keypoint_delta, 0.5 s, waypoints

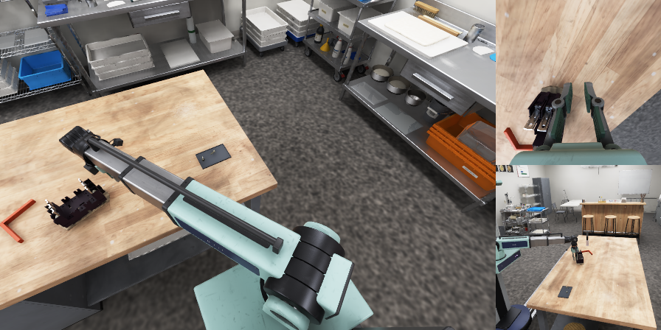R -524 777 494, 3 100 6, 86 1 -51, 20. Base. Camera 899, 0 82 58, 100 0 0

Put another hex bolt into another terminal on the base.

R639551511507462600518462629 B500500500
